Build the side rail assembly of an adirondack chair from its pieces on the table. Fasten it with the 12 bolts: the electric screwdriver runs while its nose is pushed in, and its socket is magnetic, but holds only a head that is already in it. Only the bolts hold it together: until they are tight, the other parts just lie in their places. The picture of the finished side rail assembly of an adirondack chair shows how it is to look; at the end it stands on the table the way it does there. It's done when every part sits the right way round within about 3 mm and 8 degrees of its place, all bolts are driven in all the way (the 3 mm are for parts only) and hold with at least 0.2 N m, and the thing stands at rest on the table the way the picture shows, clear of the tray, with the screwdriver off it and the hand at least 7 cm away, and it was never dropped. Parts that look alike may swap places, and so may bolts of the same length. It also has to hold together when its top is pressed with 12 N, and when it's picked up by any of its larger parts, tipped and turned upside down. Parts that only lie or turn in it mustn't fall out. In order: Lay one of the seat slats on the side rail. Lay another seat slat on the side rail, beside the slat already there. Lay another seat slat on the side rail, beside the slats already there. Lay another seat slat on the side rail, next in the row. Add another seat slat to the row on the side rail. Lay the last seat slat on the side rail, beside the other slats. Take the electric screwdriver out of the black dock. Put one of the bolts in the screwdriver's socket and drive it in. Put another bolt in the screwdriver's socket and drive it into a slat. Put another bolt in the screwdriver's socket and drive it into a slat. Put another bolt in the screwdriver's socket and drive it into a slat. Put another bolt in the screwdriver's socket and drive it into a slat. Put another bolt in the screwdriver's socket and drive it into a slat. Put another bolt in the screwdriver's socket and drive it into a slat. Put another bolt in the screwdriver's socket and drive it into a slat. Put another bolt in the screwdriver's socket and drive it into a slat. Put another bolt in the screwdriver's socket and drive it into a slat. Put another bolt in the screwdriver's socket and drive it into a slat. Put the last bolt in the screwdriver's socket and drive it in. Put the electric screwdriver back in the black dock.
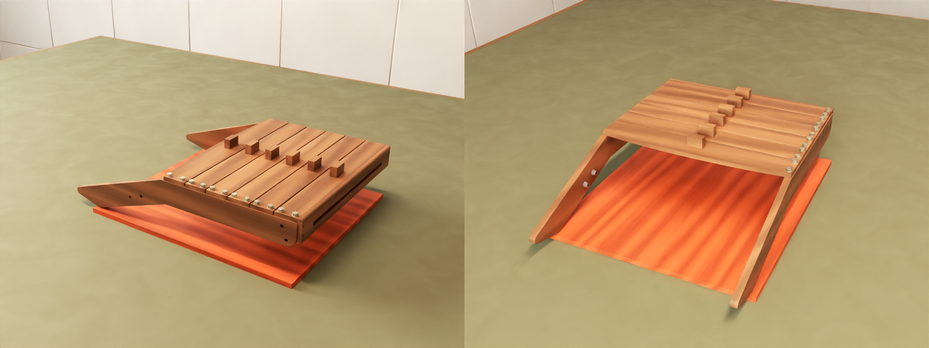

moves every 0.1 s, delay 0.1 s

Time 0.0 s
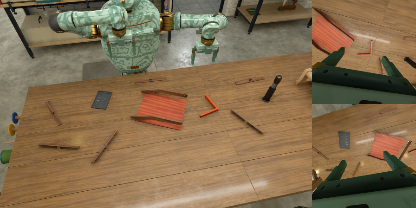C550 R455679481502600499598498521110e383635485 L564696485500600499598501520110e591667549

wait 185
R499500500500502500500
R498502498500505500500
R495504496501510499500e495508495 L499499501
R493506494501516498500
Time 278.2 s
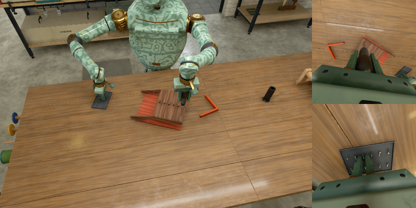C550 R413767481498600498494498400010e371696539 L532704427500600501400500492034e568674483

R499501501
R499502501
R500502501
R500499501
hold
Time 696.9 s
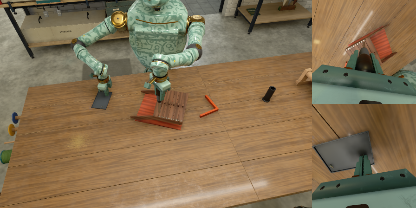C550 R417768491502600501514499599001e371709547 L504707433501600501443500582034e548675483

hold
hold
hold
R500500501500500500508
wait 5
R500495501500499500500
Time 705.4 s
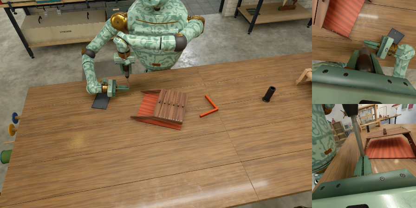C550 R456749487599512505506498400003e382730553 L454716489500600502400500492034e527666491

L500495501
R501497501
hold
hold
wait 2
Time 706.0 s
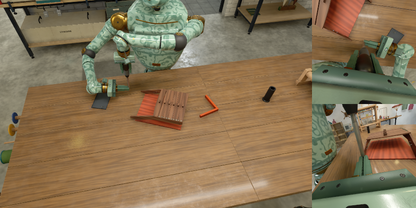C550 R456749488599511506506498400002e382730553 L454714489500600501400500492034e527665491

hold
L500499500
hold
hold
R501500501500500500514
R501500501500500500512
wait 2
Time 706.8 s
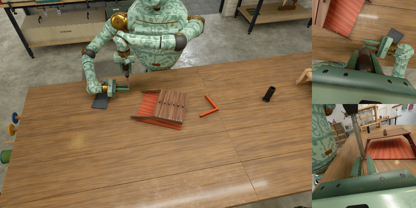C550 R457749488599511506506498400014e382730553 L454714489500600501400500492034e527665491

L501498501
R493499499 L505493500
R483497498 L511485499500501500500
R482492493500501502500 L516485489500505500500
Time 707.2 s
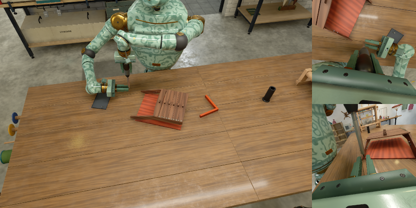C550 R454748487599511506506498400014e382730553 L456713489500600501400500493034e528664491

R489485488500502505500 L520489475500510500500
R503479482501503509500 L525492467500514500500
R517476477501504511503 L528493466500515500500
R526477474501504512500 L529493466499514500500
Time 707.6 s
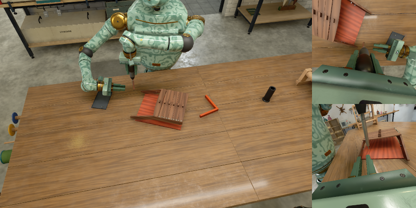C550 R452741481598520503503500400014e379725550 L465708478500600502400500509034e535664488

R530481474501505513497 L530494465499514500500
R534488475501506513500 L530496465500515500500
R538495476501506513497 L529498466500515500500
R539501477500506512500 L529499466499514500500
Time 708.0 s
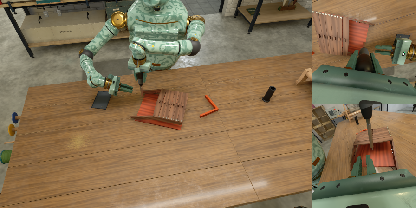C550 R466735469592539496495502400011e383722538 L479706462500600501405499532034e544668485

R540505478500507511497 L530499466499514500500
R541507478500507511500 L531499466499514500500
R541506478500507511497 L531499467499514500500
R540506479499507511500 L529500470499514500500
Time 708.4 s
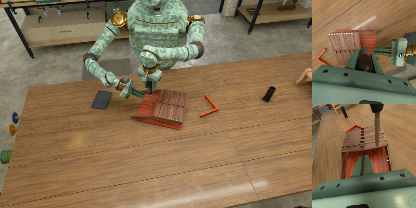C550 R483737459584554489486501401000e393721524 L493707446500600501414499552034e550672483

R537506480499507511500 L525501474499512500500
R532508485499506508500 L517506483499508500500
R526511490499504505500 L508512492499504500500
R520513494 L501510498
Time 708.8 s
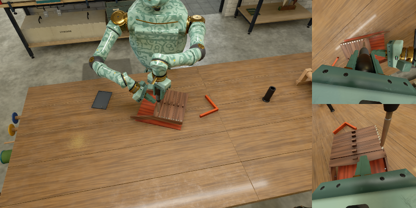C550 R499741450574564481477498403000e405718513 L503709436499600500423500564034e551675483

R514514498500501501500 L499504501
R508510501
R503503501
R501500501 L500498501
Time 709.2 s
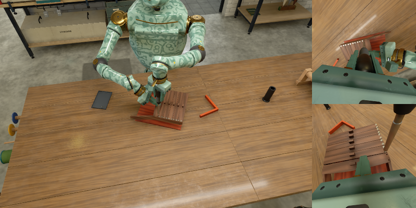C550 R504746449573565480476498403000e411719511 L503712436500600500424500565034e552678483

hold
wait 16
L499499500
R500501501 L496500498
R500502501 L494502497
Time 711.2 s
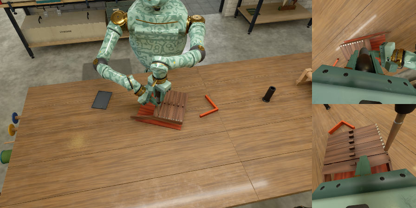C550 R504746449573565480476498403000e411720511 L503712435500600500424500565034e552678483

R500502501 L495503498
L498503500
L500501501500500500500
R500500501 L500500500
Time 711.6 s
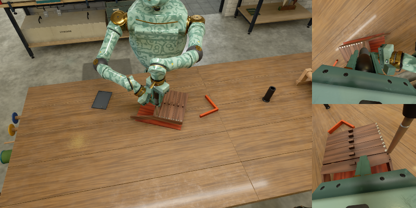C550 R504747449573565480476498403000e411720511 L501714434500600500424500565034e549678483

hold
L500499500
L501499501
hold
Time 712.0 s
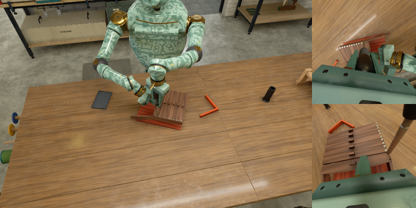C550 R504747449573565480476498403000e411720511 L501714434500600500424500565034e548678483

L501499502
L500499503
L499498502
L498498500
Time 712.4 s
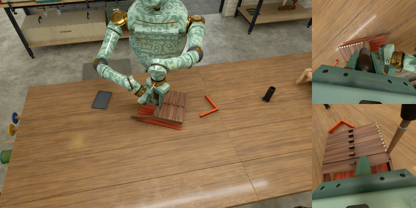C550 R504747449573565480476498403000e411720511 L501714435500600500424500565034e549679483

L498498499
hold
L501498500
L502499500
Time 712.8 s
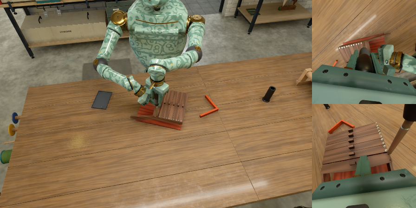C550 R504747449573565480476498403000e411720511 L500714434500600500424500565034e548678483

L503500502
hold
L501499502
hold
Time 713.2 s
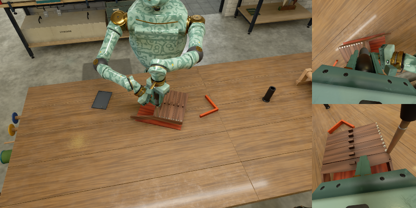C550 R504747449573565480476498403000e411720511 L501715434500600500424500565034e549679483

hold
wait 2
L501499501
L501501502
L501502502
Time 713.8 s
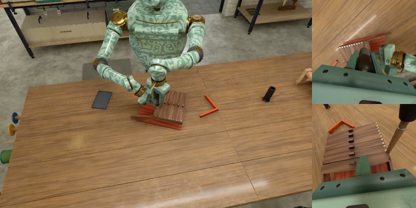C550 R504747449573565480476498403000e411720511 L501715435500600500424500565034e550679483

L500501501
L500500501
L500500502
hold
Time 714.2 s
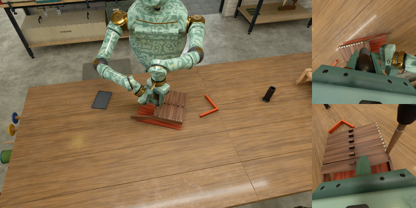C550 R504747449573565480476498403000e411720511 L501715435500600500424500565034e550680483

L499499501
L499499500
L499499499
L501499499
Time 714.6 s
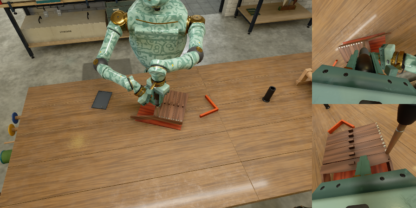C550 R504747449573565480476498403000e411720511 L501715435500600500424500565034e550680483

L502499500
hold
L502500501
L501500502
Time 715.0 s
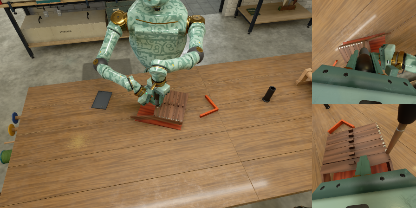C550 R504747449573565480476498403000e411720511 L501715435499600500424499565034e550680483

L500500502
L499500501
L499500500
hold
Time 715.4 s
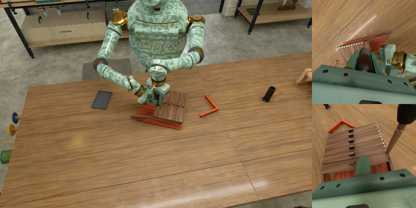C550 R504747449573565480476498403000e411720511 L501715435500600500424500565034e550680483

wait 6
L500500500
L499500500
L499500499
L501500500
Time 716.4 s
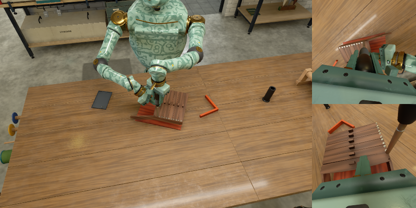C550 R504747449573565480476498403000e411720511 L501715435500600500424500565034e549680483

hold
R501499500 L501501501
L501501502
L500501502
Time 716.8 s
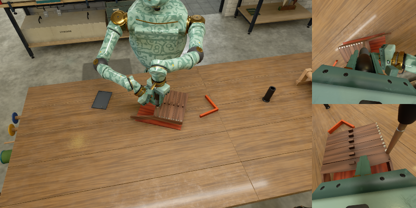C550 R504747449573565480476497403000e412720511 L501715435499600500424500565034e550680483

hold
L498500501
L498500500
L499500499
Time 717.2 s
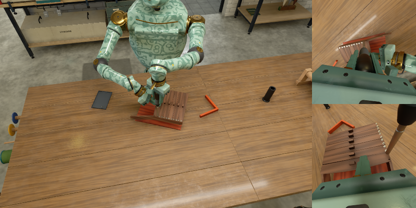C550 R504747449573565480476498403000e412720511 L501715435500600499424500565034e550680483

L501500498
L502500499
L502500501
L502500502
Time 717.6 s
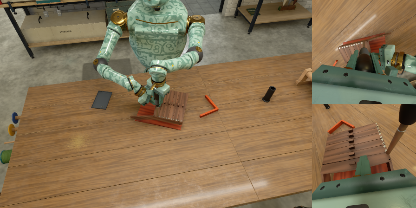C550 R504747449573565480476498403000e412720511 L501715434499600500424499565034e549680483

L501500503
L499500503
hold
L499500500
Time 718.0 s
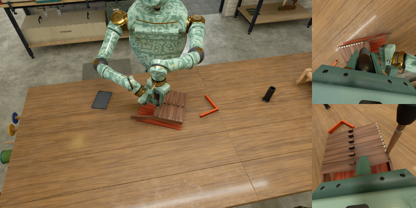C550 R504747449573565480476498403000e412720511 L501715435499600499424500565034e551680483

hold
hold
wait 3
L500502500
L500505501
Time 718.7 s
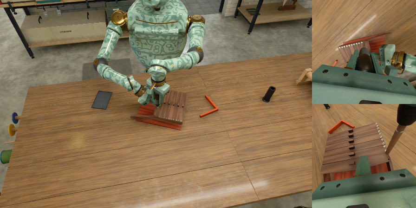C550 R504747449573565480476498403000e412720511 L501715435500600500424500565034e550680483

L500508501
L500509501
L500508500
L501508500
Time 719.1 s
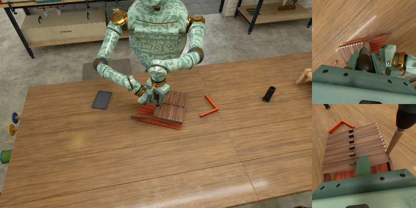C550 R504747450573565480476497403000e412720511 L501716435499600499424500565034e551681483

L501507500
L500506500
hold
hold
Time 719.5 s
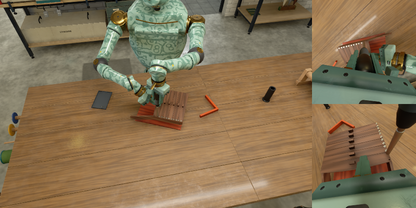C550 R504747450573565480476497403000e412720511 L501716435499600499424500565034e551681483

hold
hold
L501505500
hold
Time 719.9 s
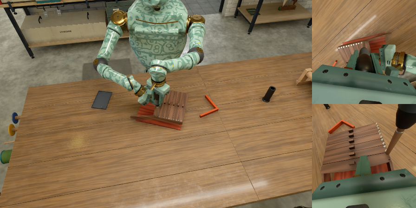C550 R504747450573565480476497403000e412720511 L501716435500600500424500565034e550681483

L500506500
hold
hold
hold
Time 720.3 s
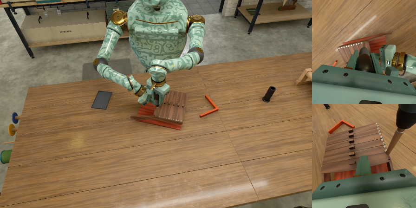C550 R504747450573565480476497403000e412720511 L501716435499600499424500565034e550681483

hold
hold
hold
hold
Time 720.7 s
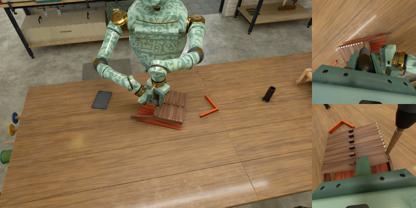C550 R504747450573565480476497403000e412720511 L501716435500600499424500565034e550681483

hold
hold
hold
hold
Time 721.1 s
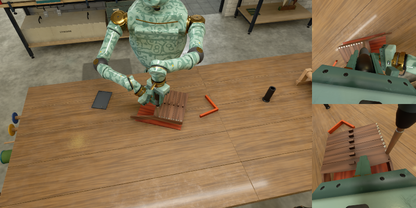C550 R504747450573565480476497403000e412720511 L501716435500600499424500565034e550681483

hold
L500505500
hold
R500500500
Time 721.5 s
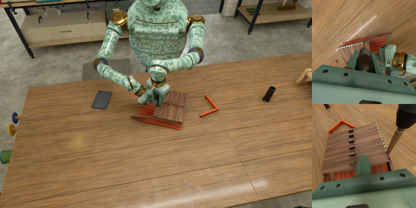C550 R504747449573565480476497403000e412720511 L501716435499600499424500565034e550681483

L500506500
hold
hold
hold
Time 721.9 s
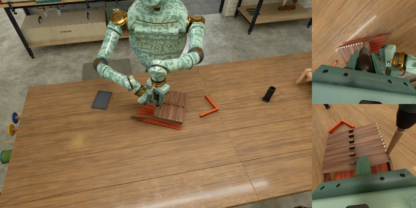C550 R504747450573565480476497403000e412720511 L501716435500600499424500565034e550681483

hold
hold
hold
L500505500e497510501
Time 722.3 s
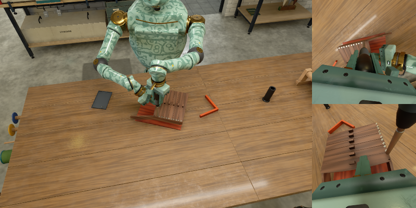C550 R504747450573565480476497403000e412720511 L501716435500600499424500565034e550681483

L500502500
L500499500
L500500501
hold
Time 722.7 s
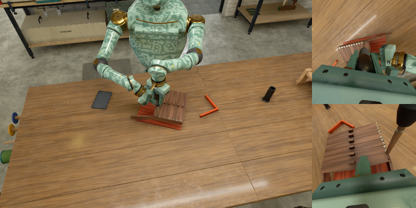C550 R504747449573565480476497403000e412720511 L501716435500600500424500565034e549682483

hold
L499502501
L499502500
L500502499
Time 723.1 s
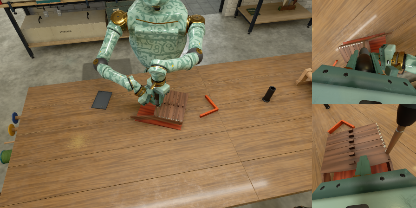C550 R504747449573565480476497403000e412720511 L501716435500600499424500565034e549682483

hold
L501501500
L501501501
hold
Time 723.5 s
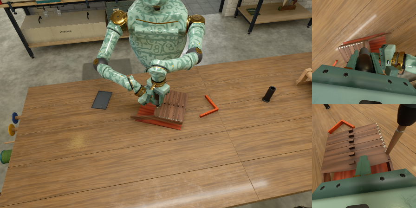C550 R504747449573565480476497403000e412720511 L501716435500600500424500565034e549682483

L500502502
hold
L499502502
L498502501
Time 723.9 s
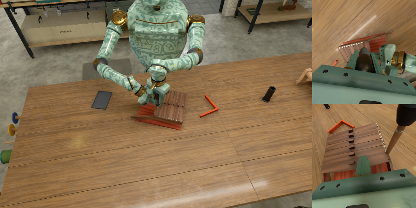C550 R504747449573565480476497403000e412720511 L501716435500600499424500565034e550682483

L499502499
L500502498
L501502499
L502502500
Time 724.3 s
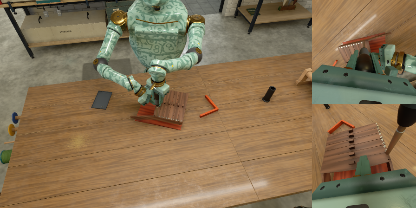C550 R504747449573565480476497403000e412720511 L501716435500600500424500565034e548681483

hold
L500502501
hold
hold
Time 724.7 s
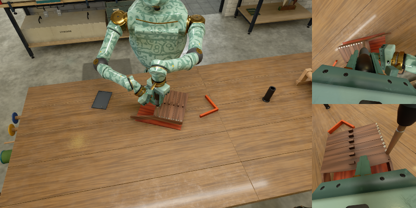C550 R504747449573565480476497403000e412720511 L501716435499600500424500565034e549682483

hold
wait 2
L500505501
L500507501
L500507501
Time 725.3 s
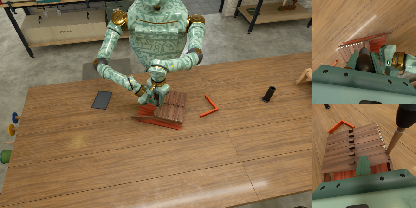C550 R504747449573565480476497403000e412720511 L501716435500600499424500565034e549682483

L500507500
hold
L501506500
hold
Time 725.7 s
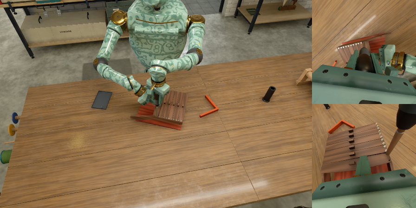C550 R504747450573565480476497403000e412720511 L501716435499600500424499565034e549683483

hold
hold
hold
hold
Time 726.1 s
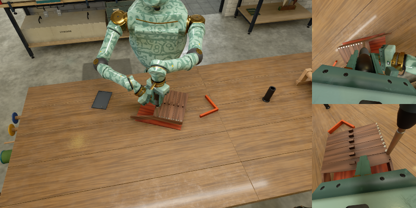C550 R504747450573565480476497403000e412720511 L501717435499600499424500565034e549683483

hold
hold
hold
L501506501
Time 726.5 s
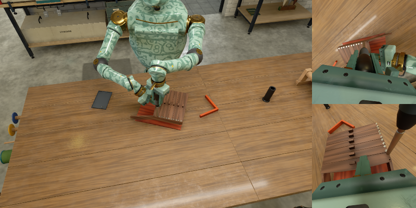C550 R504747449573565480476497403000e412720511 L501717435499600499424500565034e549683483

hold
hold
hold
hold
